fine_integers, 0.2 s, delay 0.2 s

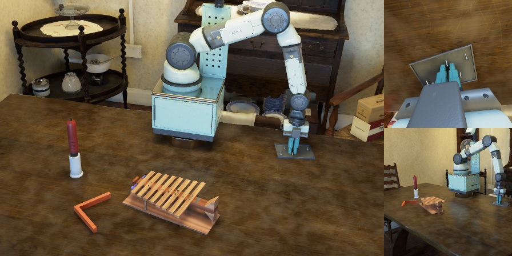R 8 435 16, 5 1 -100, 7 -100 -1, 10. Camera 1684 339 1072, -84 -16 -51, -21 98 4
752,43504,1580,-31287,-1158,-823,982

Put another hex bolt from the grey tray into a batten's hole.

802,43501,1879,-31280,-1161,-826,0
